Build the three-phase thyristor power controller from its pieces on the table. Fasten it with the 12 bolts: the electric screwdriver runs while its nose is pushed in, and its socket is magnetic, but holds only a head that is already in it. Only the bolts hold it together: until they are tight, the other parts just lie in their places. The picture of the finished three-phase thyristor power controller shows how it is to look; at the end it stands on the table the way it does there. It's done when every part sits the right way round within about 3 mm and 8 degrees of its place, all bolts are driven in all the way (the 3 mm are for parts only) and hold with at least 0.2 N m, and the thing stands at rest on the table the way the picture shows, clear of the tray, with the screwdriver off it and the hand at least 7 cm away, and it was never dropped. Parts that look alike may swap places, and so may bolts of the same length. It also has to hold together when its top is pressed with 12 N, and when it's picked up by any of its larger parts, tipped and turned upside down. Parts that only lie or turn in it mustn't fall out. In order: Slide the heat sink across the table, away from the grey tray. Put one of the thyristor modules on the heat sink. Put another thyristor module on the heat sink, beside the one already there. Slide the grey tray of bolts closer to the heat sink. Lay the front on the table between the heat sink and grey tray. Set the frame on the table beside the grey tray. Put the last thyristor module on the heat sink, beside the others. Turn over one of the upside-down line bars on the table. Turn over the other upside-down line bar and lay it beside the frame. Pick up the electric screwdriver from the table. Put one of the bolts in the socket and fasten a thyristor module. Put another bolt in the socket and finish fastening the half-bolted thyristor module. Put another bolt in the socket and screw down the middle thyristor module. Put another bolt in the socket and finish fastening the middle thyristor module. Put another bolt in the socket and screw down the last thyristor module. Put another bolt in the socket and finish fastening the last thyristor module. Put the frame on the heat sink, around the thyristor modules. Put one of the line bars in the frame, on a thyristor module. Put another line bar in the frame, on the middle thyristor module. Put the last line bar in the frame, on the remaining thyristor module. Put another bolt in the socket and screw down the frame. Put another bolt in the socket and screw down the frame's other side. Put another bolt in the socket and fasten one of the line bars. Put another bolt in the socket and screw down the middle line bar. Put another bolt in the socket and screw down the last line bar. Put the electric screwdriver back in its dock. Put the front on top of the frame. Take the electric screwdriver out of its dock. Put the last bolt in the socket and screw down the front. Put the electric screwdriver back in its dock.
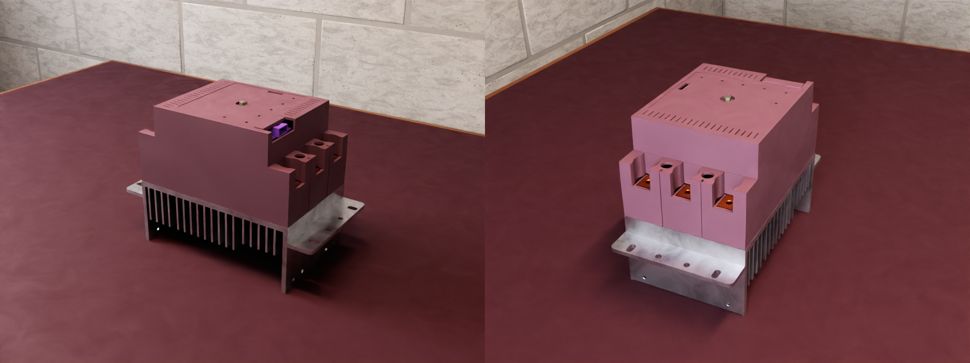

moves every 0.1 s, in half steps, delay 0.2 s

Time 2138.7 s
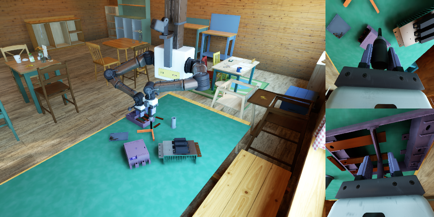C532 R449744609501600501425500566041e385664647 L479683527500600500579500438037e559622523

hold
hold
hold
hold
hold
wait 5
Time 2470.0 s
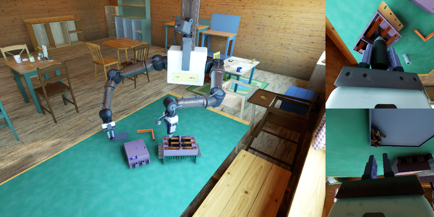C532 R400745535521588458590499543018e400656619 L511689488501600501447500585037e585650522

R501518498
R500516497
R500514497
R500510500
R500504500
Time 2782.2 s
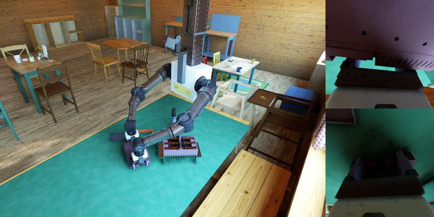C532 R443754523500600500594500535073e449687603 L462754473500600500594500535074e536684499

R500500500500498500490 L500500500500500500490
R500500500500500500490 L500500500500500500490
R500500500500500500490 L500500500500502500490
hold
hold
R500500500
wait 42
R500490500 L500490500
R499470502e485478506 L500472500
R500448500 L498450499
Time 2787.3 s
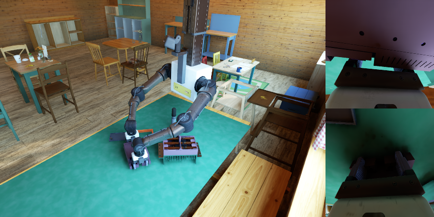C532 R443754523500600500594500535071e449687603 L462754473500600500594500535071e536684499

R498432499 L497432497500500500500
R500422497 L498422499
R500416497498498499500 L500416500e513452482
R503412497 L503414500
R500412497 L503412500
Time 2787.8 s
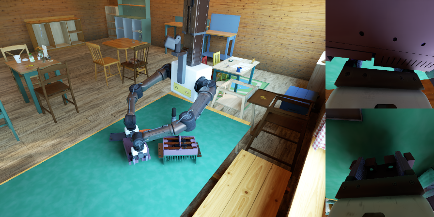C532 R443741524500600500594500534071e444680604 L462741473500600500594500535071e539678495

R500412497e487450503 L500412500
R498410499 L497412500
R500410500 L497410500
R500410500 L497410500
R503420500 L497418500
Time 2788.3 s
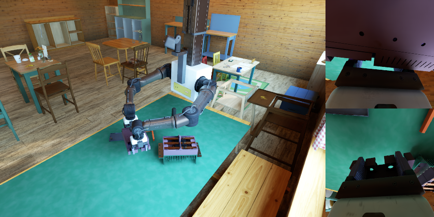C532 R443718523500600500594500535071e441667605 L462718473500600500594500535071e542666491

R500436500 L498436499e497464500
R500460500 L500458500
L500480500
hold
R502500501
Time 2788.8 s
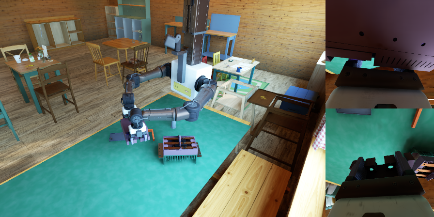C532 R443699524500600500594500534071e440658605 L462699473500600500594500535071e542656491

hold
hold
B500499505
B501497514
R501500498 B502494526
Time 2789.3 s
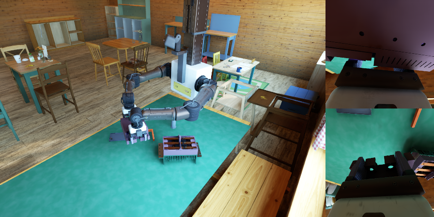C532 R443699524500600500594500534071e440658605 L462699473501600500594500535071e542656491

B501490537
B501488547
B502486556
B502483564
B500481570
